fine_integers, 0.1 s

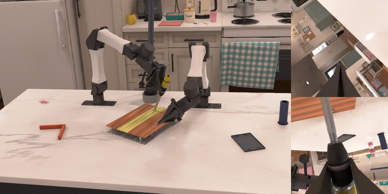R 253 109 931, 36 74 -58, -90 44 0, 32. L 567 145 898, 61 -73 -31, 39 62 -68, 1. Camera 2036 417 1634, -90 -20 -38, -19 98 -6
25342,10946,93053,-11990,19100,6209,3182,56707,14488,89833,774,20509,-11015,147

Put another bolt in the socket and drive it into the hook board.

25341,10943,93048,-11994,19108,6207,2734,55389,12240,90304,2398,19914,-11340,0
